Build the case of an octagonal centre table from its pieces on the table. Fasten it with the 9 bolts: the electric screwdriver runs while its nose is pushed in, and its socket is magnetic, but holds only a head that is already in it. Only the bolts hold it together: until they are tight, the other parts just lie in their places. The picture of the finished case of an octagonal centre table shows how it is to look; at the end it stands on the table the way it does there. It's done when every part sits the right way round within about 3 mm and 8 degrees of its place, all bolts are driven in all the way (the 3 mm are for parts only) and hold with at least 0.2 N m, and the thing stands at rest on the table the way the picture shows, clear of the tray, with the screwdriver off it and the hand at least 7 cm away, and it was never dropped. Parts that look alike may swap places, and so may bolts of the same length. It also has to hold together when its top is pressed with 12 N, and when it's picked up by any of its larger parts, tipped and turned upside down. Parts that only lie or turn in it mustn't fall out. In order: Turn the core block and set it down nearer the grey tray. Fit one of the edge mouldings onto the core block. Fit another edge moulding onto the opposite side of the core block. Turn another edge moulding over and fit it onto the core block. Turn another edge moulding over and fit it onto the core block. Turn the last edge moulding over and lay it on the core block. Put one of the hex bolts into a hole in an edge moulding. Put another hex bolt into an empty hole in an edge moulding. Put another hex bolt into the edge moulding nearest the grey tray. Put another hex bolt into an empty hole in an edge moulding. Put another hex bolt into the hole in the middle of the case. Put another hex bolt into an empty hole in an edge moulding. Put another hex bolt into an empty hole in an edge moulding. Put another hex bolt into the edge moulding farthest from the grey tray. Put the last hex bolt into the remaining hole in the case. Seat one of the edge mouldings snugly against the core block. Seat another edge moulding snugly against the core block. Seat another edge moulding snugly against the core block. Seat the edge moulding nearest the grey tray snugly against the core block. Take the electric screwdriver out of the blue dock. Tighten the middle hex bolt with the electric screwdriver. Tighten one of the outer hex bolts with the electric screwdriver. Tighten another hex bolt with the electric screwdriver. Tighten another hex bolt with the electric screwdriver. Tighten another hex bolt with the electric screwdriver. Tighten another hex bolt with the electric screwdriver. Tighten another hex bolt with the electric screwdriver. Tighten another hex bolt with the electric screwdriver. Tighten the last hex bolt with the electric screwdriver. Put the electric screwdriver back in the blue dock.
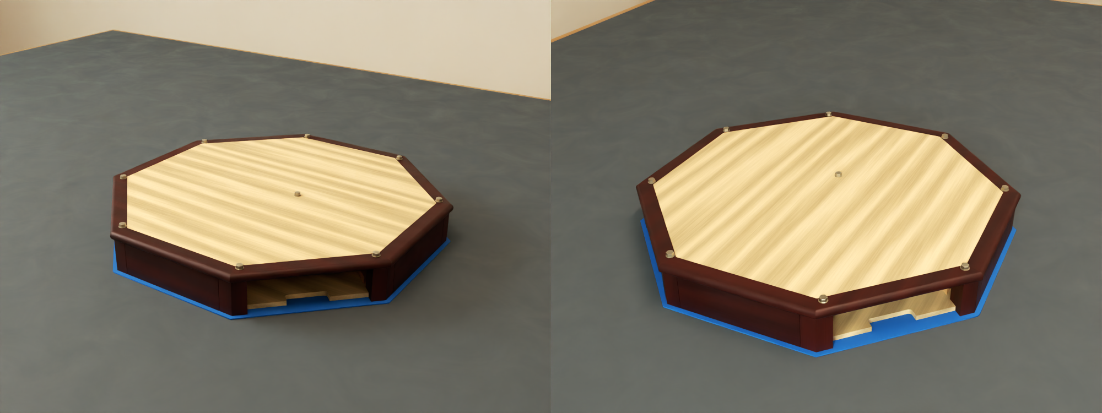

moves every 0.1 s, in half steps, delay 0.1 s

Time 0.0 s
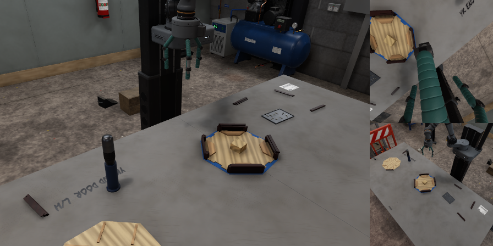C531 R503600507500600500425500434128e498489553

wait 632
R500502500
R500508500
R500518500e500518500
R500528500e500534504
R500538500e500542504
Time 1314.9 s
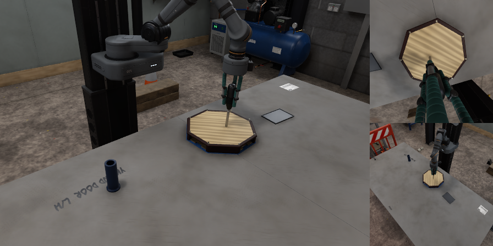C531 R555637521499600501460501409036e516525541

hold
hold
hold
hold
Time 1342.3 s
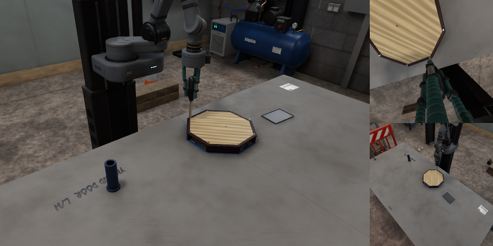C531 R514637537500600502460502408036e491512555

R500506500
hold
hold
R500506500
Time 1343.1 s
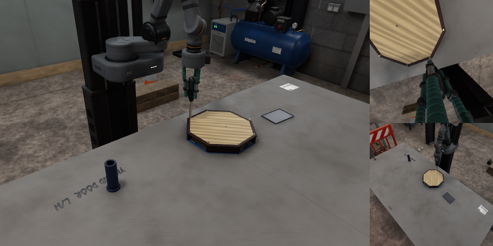C531 R514637537500600502460502408036e491512555

hold
R500506500
hold
hold
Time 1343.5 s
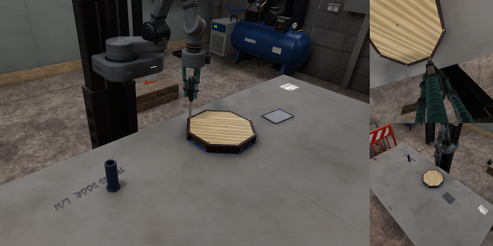C531 R513637538499600502461502408035e491512555

hold
hold
hold
hold
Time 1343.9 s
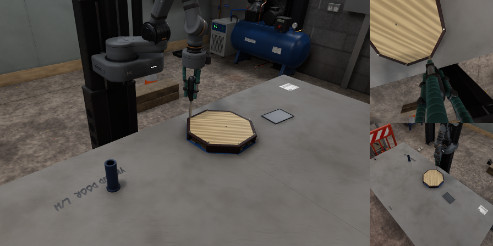C531 R513637538499600503461502408035e491512554

hold
hold
hold
hold
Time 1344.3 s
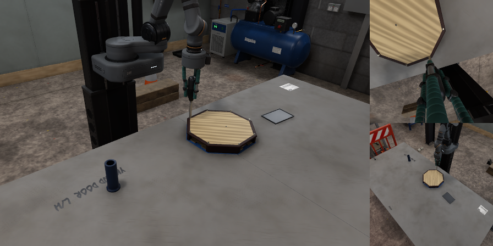C531 R513637538499600503460502409035e491512554

R502506498
hold
hold
hold
hold
R502506498
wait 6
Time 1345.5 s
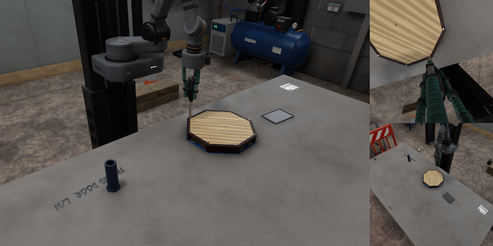C531 R513638538500600503460502409035e492513554

hold
hold
R502502500
R502496500
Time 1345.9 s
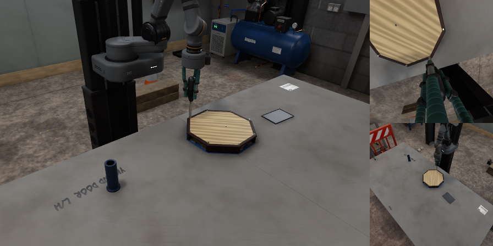C531 R513638537500600503460502409035e492513554

R502490500
R502484500
R504470500
R504454504
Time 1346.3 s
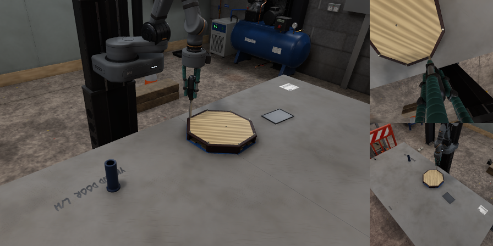C531 R514636537499600502460502408035e490512556

R515452511e473494538
R532466524
R549480537
R564492547
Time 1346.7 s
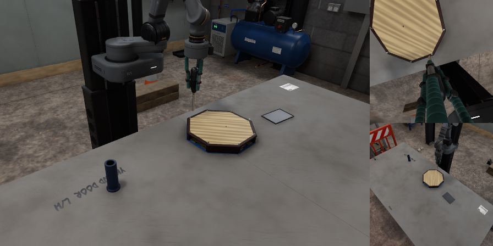C531 R517627540500600502459502409035e485510563

R570498553
R568498553
R557500546
R538504529
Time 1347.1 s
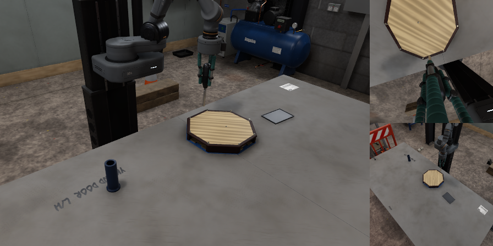C531 R531626551499600501460501409035e492512567

R521506515
hold
hold
hold
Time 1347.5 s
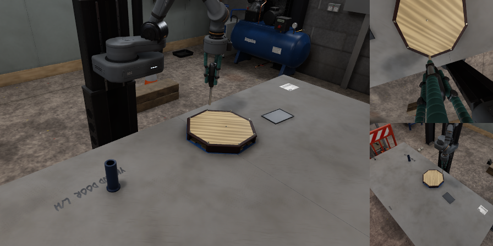C531 R537627555500600502460502409035e496514568

hold
hold
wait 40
R498504504
R495514510
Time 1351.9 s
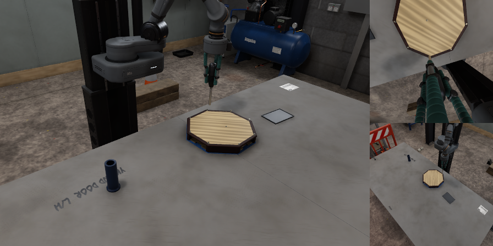C531 R537627555500600502460502409035e496514568

R491520513500500502500
R493520511
R494516506
R496512504502500500500
